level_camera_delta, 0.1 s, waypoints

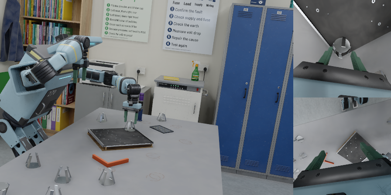R -348 296 1789, 1 100 0, 20 0 98, 110. L -44 561 1981, 0 100 0, -95 0 32, 58. Base. Camera 649, 2 20 98, 99 -11 0

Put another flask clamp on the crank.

R500500500 L501493499500499501500
